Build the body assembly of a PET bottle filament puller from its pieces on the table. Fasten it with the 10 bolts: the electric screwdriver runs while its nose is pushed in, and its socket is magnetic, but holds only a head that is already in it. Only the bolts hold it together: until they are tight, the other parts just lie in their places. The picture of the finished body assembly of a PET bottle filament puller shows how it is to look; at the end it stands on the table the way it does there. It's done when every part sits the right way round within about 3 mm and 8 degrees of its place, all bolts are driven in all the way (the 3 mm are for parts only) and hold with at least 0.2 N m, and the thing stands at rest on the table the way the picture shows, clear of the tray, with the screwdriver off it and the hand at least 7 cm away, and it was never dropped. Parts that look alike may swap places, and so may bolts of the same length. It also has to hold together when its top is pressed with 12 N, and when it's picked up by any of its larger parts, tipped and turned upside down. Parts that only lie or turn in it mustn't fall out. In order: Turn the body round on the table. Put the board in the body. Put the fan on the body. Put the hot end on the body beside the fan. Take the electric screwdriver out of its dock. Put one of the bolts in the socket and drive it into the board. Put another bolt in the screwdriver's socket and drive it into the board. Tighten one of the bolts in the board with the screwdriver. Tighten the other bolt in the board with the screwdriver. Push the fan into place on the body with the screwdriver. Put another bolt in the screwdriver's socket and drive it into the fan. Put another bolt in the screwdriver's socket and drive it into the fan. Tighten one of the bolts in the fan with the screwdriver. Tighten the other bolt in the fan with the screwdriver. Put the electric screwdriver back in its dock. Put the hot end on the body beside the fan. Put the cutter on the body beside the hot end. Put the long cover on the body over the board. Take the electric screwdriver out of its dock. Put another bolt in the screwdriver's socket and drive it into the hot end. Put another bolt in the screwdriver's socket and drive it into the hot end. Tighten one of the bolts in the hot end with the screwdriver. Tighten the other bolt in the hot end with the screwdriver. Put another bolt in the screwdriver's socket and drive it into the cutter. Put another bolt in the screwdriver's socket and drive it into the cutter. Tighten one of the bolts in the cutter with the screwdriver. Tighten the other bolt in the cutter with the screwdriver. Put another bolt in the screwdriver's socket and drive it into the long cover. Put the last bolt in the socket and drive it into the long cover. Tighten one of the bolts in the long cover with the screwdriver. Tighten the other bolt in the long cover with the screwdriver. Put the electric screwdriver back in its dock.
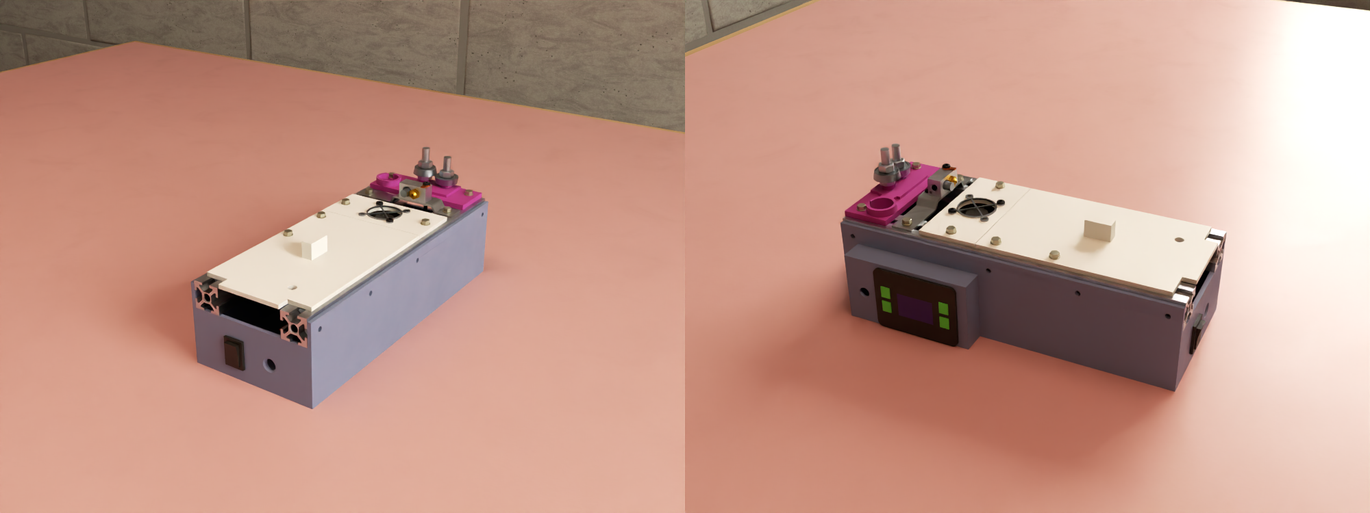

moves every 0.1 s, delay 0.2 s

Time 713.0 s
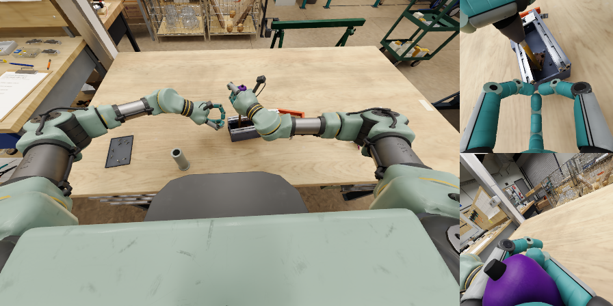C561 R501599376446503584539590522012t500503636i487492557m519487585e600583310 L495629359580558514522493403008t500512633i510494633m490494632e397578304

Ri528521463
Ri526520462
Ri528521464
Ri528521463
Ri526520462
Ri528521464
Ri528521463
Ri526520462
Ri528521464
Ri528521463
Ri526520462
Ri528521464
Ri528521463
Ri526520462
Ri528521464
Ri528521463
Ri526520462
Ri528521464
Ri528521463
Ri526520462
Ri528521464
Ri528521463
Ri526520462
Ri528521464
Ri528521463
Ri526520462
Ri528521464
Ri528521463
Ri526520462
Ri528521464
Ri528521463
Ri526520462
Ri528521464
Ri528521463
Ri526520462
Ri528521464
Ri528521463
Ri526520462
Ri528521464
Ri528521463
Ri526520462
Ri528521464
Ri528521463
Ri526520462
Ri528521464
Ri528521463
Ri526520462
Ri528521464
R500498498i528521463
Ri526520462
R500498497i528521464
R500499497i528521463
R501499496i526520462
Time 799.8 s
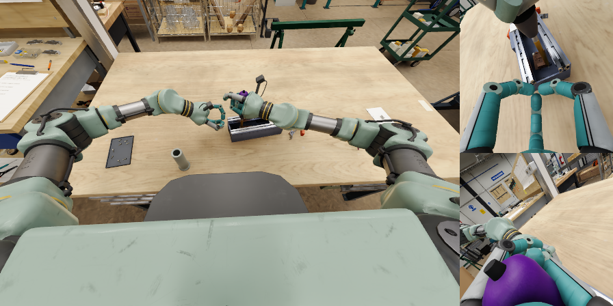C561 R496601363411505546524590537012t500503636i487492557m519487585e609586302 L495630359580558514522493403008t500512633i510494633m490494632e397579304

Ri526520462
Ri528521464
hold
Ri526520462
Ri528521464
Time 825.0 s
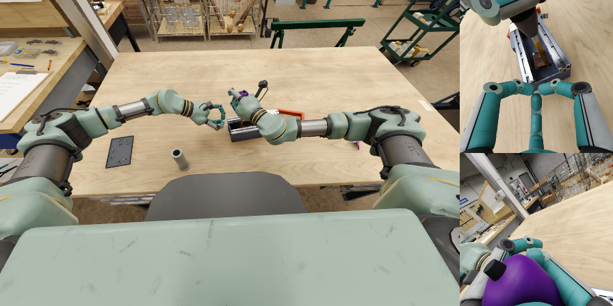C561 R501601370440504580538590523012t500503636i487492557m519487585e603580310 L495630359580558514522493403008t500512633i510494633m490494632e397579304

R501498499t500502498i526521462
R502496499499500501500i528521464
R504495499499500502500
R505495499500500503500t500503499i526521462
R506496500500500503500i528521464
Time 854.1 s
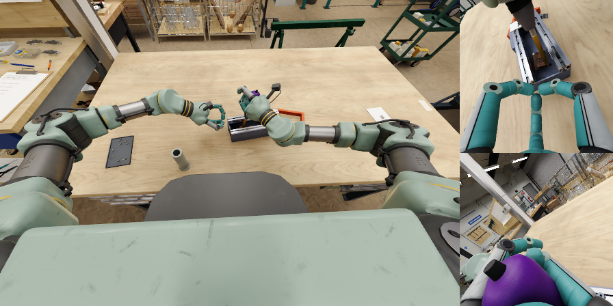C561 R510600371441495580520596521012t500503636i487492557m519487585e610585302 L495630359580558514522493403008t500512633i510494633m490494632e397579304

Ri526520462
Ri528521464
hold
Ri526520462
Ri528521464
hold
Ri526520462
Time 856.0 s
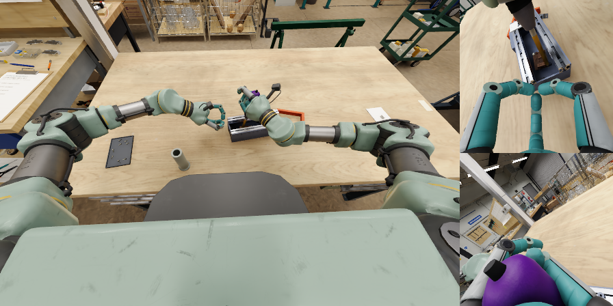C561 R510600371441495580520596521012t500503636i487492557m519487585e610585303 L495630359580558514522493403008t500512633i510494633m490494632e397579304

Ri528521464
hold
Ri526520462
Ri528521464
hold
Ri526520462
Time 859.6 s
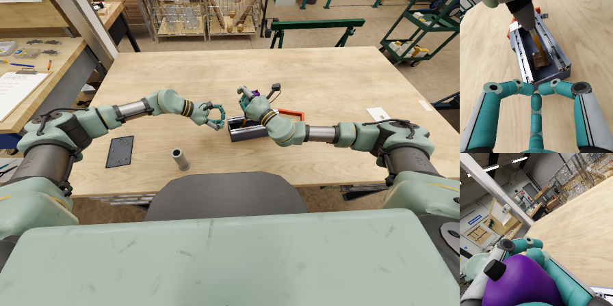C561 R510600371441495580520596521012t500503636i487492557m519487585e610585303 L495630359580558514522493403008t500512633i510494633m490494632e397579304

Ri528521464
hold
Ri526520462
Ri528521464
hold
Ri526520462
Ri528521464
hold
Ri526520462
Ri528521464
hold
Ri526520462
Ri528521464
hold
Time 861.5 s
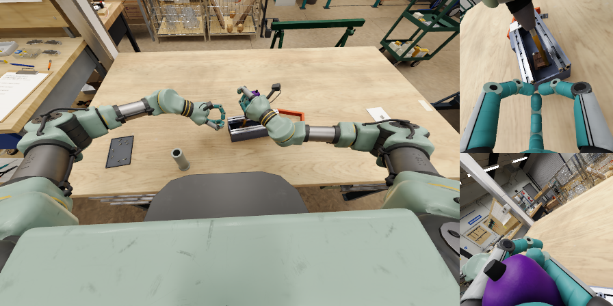C561 R510600371441495580520596521012t500503636i487492557m519487585e610585302 L495630359580558514522493403008t500512633i510494633m490494632e397579304

R500495499
R497494498501500498500i527520462
R493494498501499496500i528521464
R491495497501499494500
R491496498501500494500i526520462
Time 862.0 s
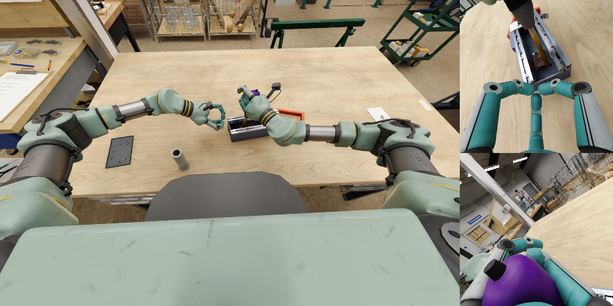C561 R510599371441495580521595522012t500503636i487492557m519487585e610585302 L495630359580559514522493403008t500512633i510494633m490494632e397579304

R494497498i528521464
hold
R500498499499500499500i526520462
Ri528521464
hold
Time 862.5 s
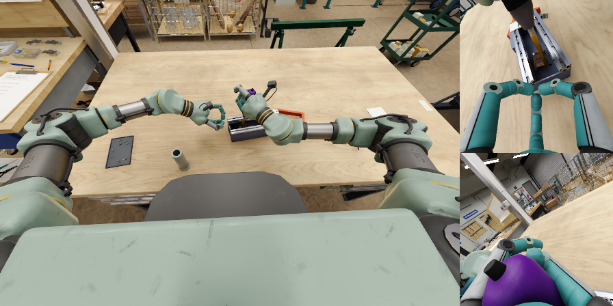C561 R507598371440497580527594523012t500503636i487492557m519487585e608583305 L495630359580558514522493403008t500512633i510494633m490494632e397579304

Ri526520462
Ri528521464
hold
Ri526520462
Ri528521464
hold
Ri526520462
Ri528521464
hold
Ri526520462
Ri528521464
hold
Ri526520462
Ri528521464
hold
Ri526520462
Ri528521464
hold
Ri526521462
Ri528521464
hold
Ri526521462
Ri528521464
hold
Ri526521462
Ri528521464
hold
Ri526521462
Ri528521464
hold
Ri526521462
Ri528521464
hold
Ri526521462
Ri528521464
hold
Ri526521462
Ri528521464
hold
Ri526521462
Ri528521464
hold
Ri526521462
Ri528521464
hold
Ri526521462
Ri528521464
hold
Ri526521462
Ri528521464
hold
Ri526521462
Ri528521464
hold
Ri526521462
Ri528521464
hold
Ri526521462
Ri528521464
hold
Ri526521462
Ri528521464
hold
Ri526521462
Ri528521464
hold
Ri526521462
Ri528521464
hold
Ri526521462
Ri528521464
hold
Ri526521462
Ri528521464
hold
Ri526521462
Ri528521464
hold
Ri526520462
Ri528521464
hold
Ri526521462
R498498498500500499500i528521464
R495498497500500496500
R491498496501500494500i526521462
R489498497501500493500i528521464e491491511
R490499497501500494500
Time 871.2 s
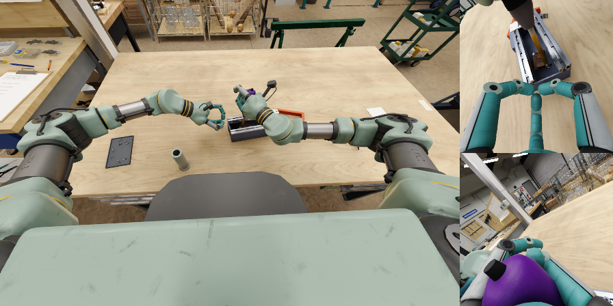C561 R506598371440498580528593523012t500503636i487492557m519487585e607582305 L495630359580558514522493403008t500512633i510494633m490494632e397579304

R494500499500500496500i526521462
R498500499i528521464
R500501499
R500501498i526521462
Ri528521464
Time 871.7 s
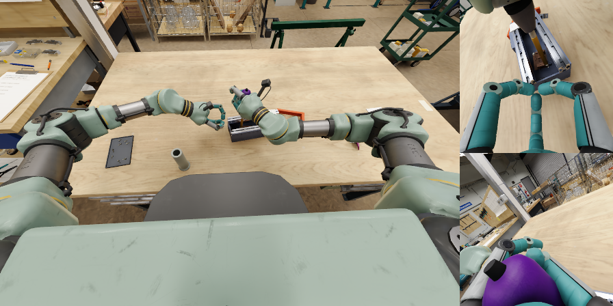C561 R503598370440501580534591525012t500503636i487492557m519487585e605581308 L495630359580558514522493403008t500512633i510494633m490494632e397579304

R500502499
Ri526520462
Ri528521464
hold
Ri526520462
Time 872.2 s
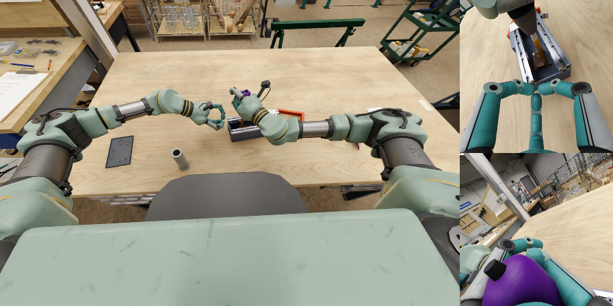C561 R503600370440501580535591524012t500503636i487492557m519487585e605581308 L495630359580558514522493403008t500512633i510494633m490494632e397579304

Ri528521464
hold
Ri526520462
Ri528521464
hold
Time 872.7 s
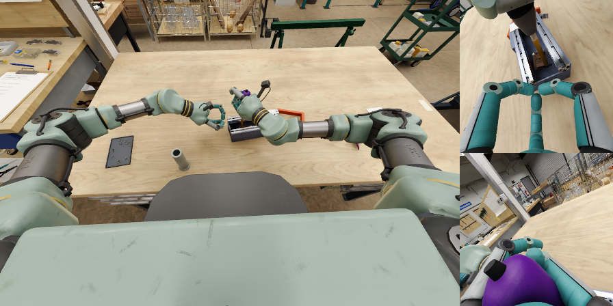C561 R503600370440501580534591524012t500503636i487492557m519487585e605581308 L495629359580558514522493403008t500512633i510494633m490494632e397579304

Ri526520462
Ri528521464
hold
Ri526520462
Ri528521464
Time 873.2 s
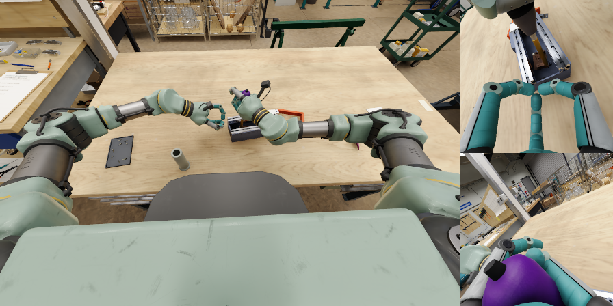C561 R503600370440501580534591524012t500503636i487492557m519487585e605581308 L495629359580558514522493403008t500512633i510494633m490494632e397579304

hold
Ri526520462
Ri528521464
hold
Ri526520462
Ri528521464
hold
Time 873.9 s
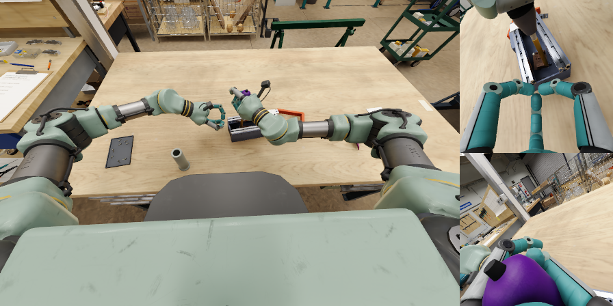C561 R503600370440501580534591524012t500503636i487492557m519487585e605581308 L495630359580558514522493403008t500512633i510494633m490494632e397579304

Ri526520462
Ri528521464
hold
Ri526520462
Ri528521464
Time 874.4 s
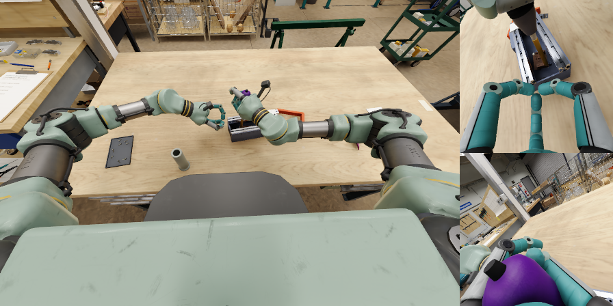C561 R503600370440501580534591524012t500503636i487492557m519487585e605581308 L495629359580558514522493403008t500512633i510494633m490494632e397579304

hold
Ri526520462
Ri528521464
hold
Ri526520462
Ri528521464
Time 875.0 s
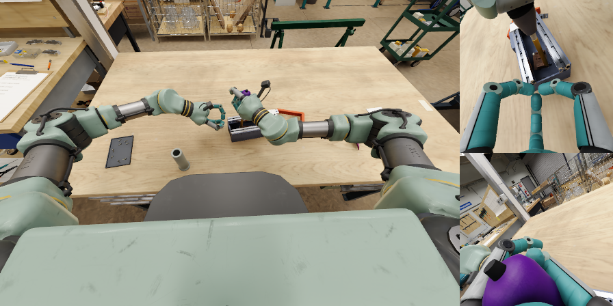C561 R503600370440501580534591524012t500503636i487492557m519487585e605581308 L495629359580558514522493403008t500512633i510494633m490494632e397579304

hold
Ri526520462
Ri528521464
hold
Ri526520462
Ri528521464
hold
Ri526520462
Ri528521464
hold
Ri526520462
Ri528521464
hold
Ri526520462
Ri528521464
hold
Ri526520462
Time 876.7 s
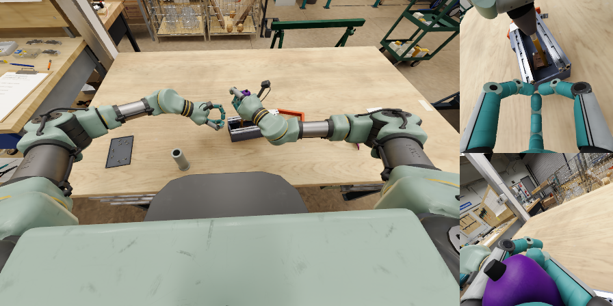C561 R503600370440501580534591524012t500503636i487492557m519487585e605581308 L495629359580558514522493403008t500512633i510494633m490494632e397579304

Ri528521464
hold
Ri526520462
Ri528521464
hold
Ri526520462
Ri528521464
hold
Ri526520462
Rt500503498i528521464
hold
Ri526520462
Rt500503499i528521464
hold
Ri526520462
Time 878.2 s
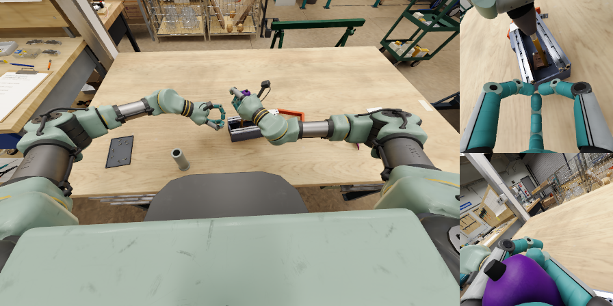C561 R503600370440501580534591524012t500504635i487492557m519487585e605581308 L495629359580558514522493403008t500512633i510494633m490494632e397579304

Ri528521464
hold
Ri526520462
Ri528521464
hold
Ri526520462
Ri528521464
hold
Rt500503499i526520462
Ri528521464
hold
Rt500502498i526520462
Ri528521464
hold
Ri526520462
Ri528521464
Rt500503499
Ri527520462
Ri528521464
hold
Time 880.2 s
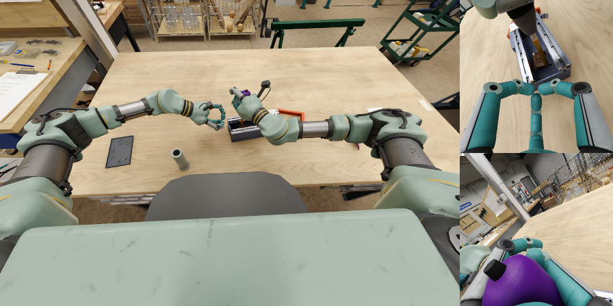C561 R503600370440501580534591524012t500503635i487492557m519487585e605581308 L495629359580558514522493403008t500512633i510494633m490494632e397579304

R501499499i527520462
Ri528521464
hold
R500499499i526520462
Ri528521464
R500499499
Ri526520462
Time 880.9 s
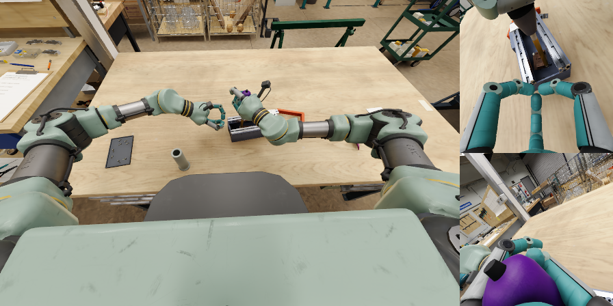C561 R503600370440501580534591524012t500503636i487492557m519487585e605581308 L495629359580558514522493403008t500512633i510494633m490494632e397579304

R500499499i528521464
hold
Ri526520462
Ri528521464
hold
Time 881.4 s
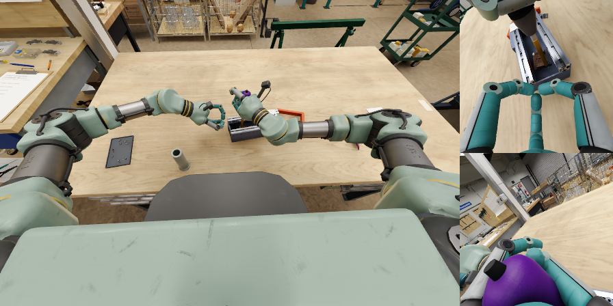C561 R503600370440501580534591524012t500503636i487492557m519487585e605581308 L495629359580558514522493403008t500512633i510494633m490494632e397579304

Ri526520462
Rt500504498i528521464
hold
Ri526520462
Ri528521464
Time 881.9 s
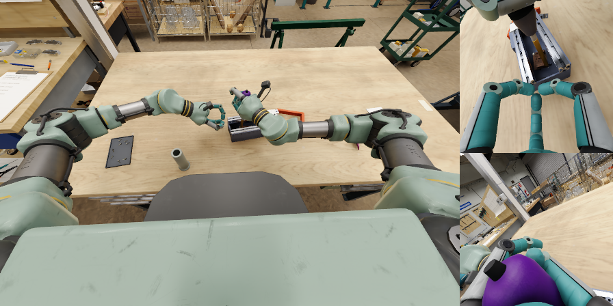C561 R503600370440501580535591524012t500503636i487492557m519487585e605581308 L495629359580558514522493403008t500512633i510494633m490494632e397579304

hold
Ri526520462
Rt500503499i528521464
hold
Ri526520462
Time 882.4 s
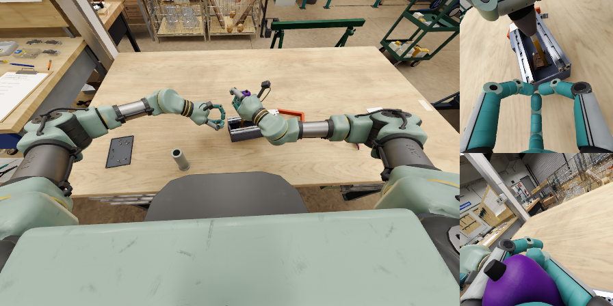C561 R503600370440501580535591524012t500504636i487492557m519487585e605581308 L495629359580558514522493403008t500512633i510494633m490494632e397579304

Rt500502498i528521464
hold
Ri526520462
Ri528521464
hold
Rt500503499i526520462
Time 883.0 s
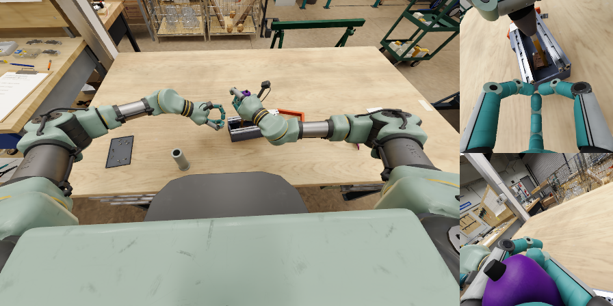C561 R503600370440502580534591524012t500503635i487492557m519487585e605581308 L495629359580558514522493403008t500512633i510494633m490494632e397579304

Ri528521464
hold
Ri526520462
Ri528521464
hold
Ri526520462
Ri528521464
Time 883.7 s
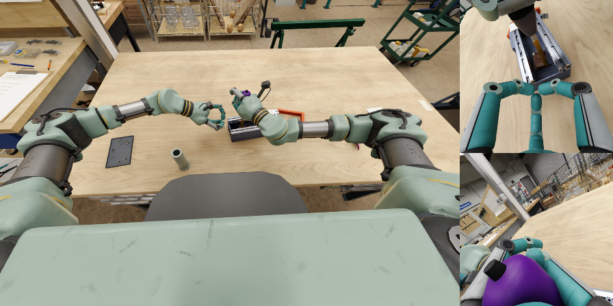C561 R503600370440502580535591524012t500503636i487492557m519487585e605581308 L495629359580558514522493403008t500512633i510494633m490494632e397579304

hold
Ri526521462
Ri528521464
hold
Ri526521462
Ri528521464
hold
Ri526520462
Ri528521464
hold
Ri526520462
Ri528521464
hold
Ri526520462
Ri528521464
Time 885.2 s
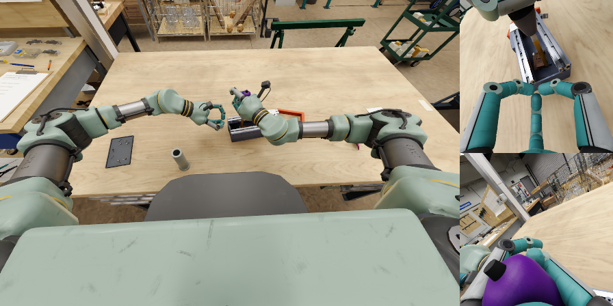C561 R503600370440502580535591524012t500503636i487492557m519487585e605581308 L495629359580558514522493403008t500512633i510494633m490494632e397579304

hold
Ri526520462
Ri528521464
hold
Ri526520462
Ri528521464
hold
Ri526520462
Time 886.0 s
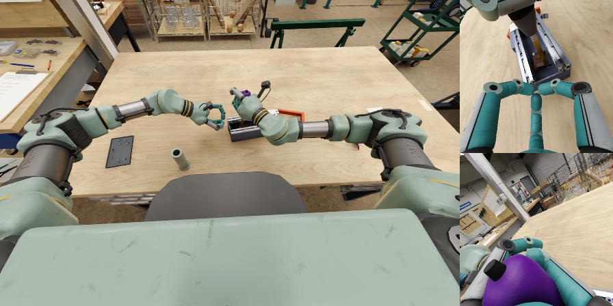C561 R503600370440501580534591524012t500503636i487492557m519487585e605581308 L495629359580558514522493403008t500512633i510494633m490494632e397579304

Ri528521464
hold
Ri526520462
Ri528521464
hold
Ri526520462
Ri528521464
hold
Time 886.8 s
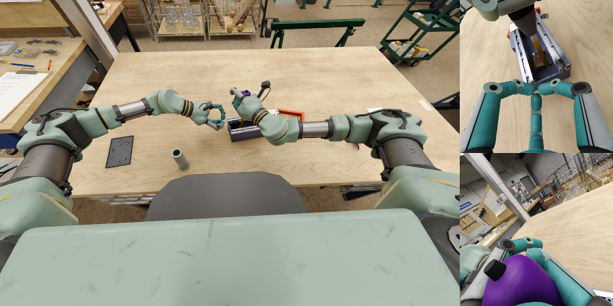C561 R503600370440501580534591524012t500503636i487492557m519487585e605581308 L495629359580558514522493403008t500512633i510494633m490494632e397579304

Ri526520462
Ri528521464
hold
Ri526520462
Ri528521464
hold
Ri526520462
Ri528521464
hold
Ri526520462
Ri528521464
hold
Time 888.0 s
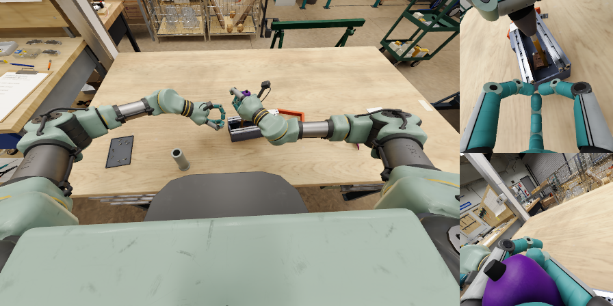C561 R503600370440501580534591524012t500503636i487492557m519487585e605581308 L495629359580558514522493403008t500512633i510494633m490494632e397579304

Ri526520462
Ri528521464
hold
Ri526520462
Ri528521464
hold
Ri526520462
Ri528521464
hold
Ri526520462
Ri528521464
hold
Ri526520462
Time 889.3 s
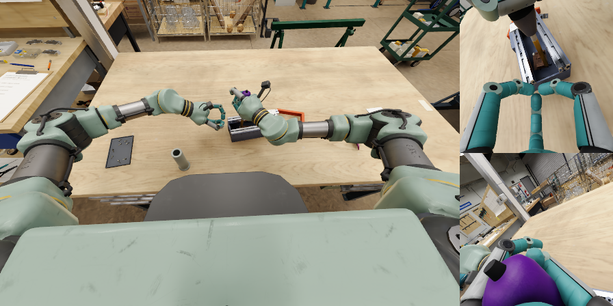C561 R503600370440501580534591524012t500503636i487492557m519487585e605581308 L495629359580558514522493403008t500512633i510494633m490494632e397579304

Ri528521464
R500498498
Ri526520462
R500498497i528521464
hold
Ri526520462
R500498498i528521464
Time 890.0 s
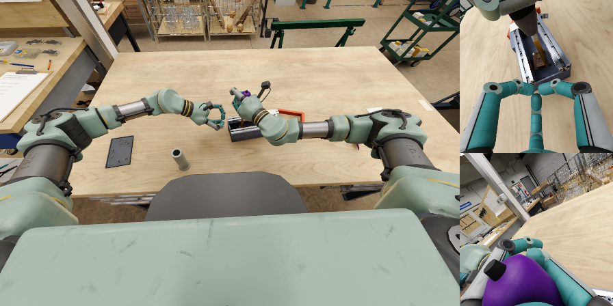C561 R503600370440501580534591524012t500503636i487492557m519487585e605581308 L495630359580558514522493403008t500512633i510494633m490494632e397579304

hold
R501498498i526520462
R501498498i528521464
Rt500504498
Ri526520462
Ri528521464
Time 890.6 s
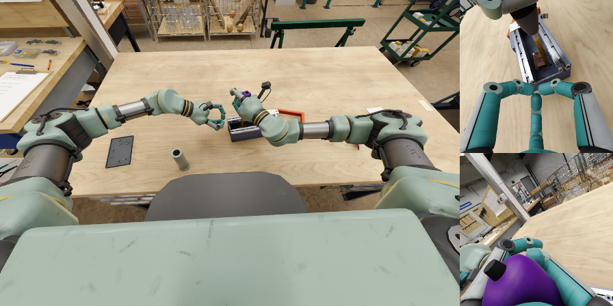C561 R503600369440501580534591524012t500503636i487492557m519487585e605582308 L495629359580558514522493403008t500512633i510494633m490494632e397579304

hold
Ri526520462
Rt500503499i528521464
hold
Ri526520462
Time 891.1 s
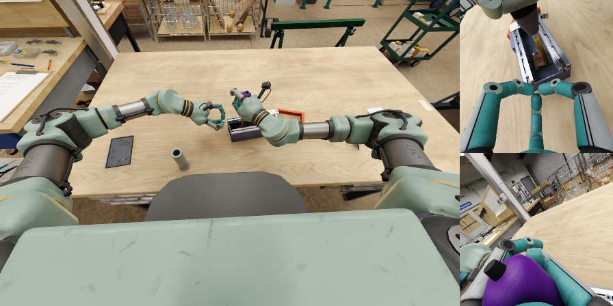C561 R503600369440501580534591524012t500504635i487492557m519487585e605582308 L495629359580558514522493403008t500512633i510494633m490494632e397579304

Rt500503498i528521464
hold
Rt500502498i526520462
Ri528521464
Rt500502499
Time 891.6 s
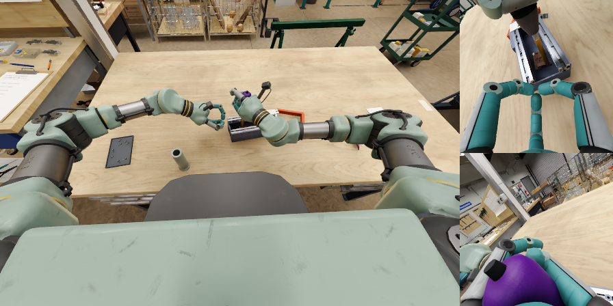C561 R503600369440501580534591524012t500504636i487492557m519487585e605582308 L495629359580558514522493403008t500512633i510494633m490494632e397579304

Ri526520462
Ri528521464
hold
Ri526520462
Ri528521464
hold
Ri526520462
Rt500503498i528521464
hold
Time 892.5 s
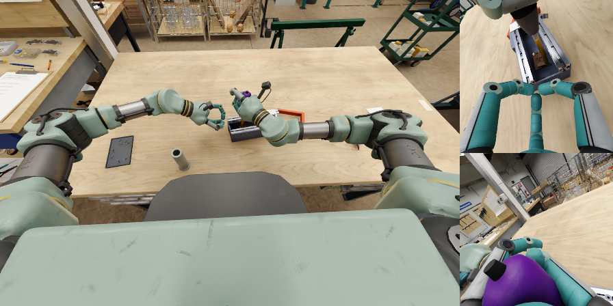C561 R503600369440501580534591524012t500503636i487492557m519487585e605582308 L495629359580558514522493403008t500512633i510494633m490494632e397579304

Ri526520462
Ri528521464
Rt500503499
Ri526520462
Ri528521464
hold
Ri526520462
Ri528521464
hold
Ri526520462
Ri528521464
hold
Ri526520462
Ri528521464
hold
Ri526520462
Ri528521464
hold
Ri526520462
Ri528521464
